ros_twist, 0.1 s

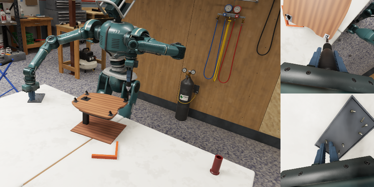R 517 -382 21, 0 0 -100, -100 -3 0, 12. L 350 339 335, 1 1 -100, -92 -40 -1, 35. Base. Camera 1405 1003 808, -80 -44 -41, -52 85 10

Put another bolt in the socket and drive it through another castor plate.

right_twist: {linear: {x: -0.007, y: -0.005, z: -0.020}, angular: {x: 0.00, y: 0.00, z: 0.00}}
right_gripper: {position: 0.012}
left_twist: {linear: {x: 0.000, y: 0.000, z: 0.000}, angular: {x: 0.00, y: 0.00, z: 0.00}}
left_gripper: {position: 0.020}
cmd_vel: {linear: {x: 0.000, y: 0.000}, angular: {z: 0.00}}
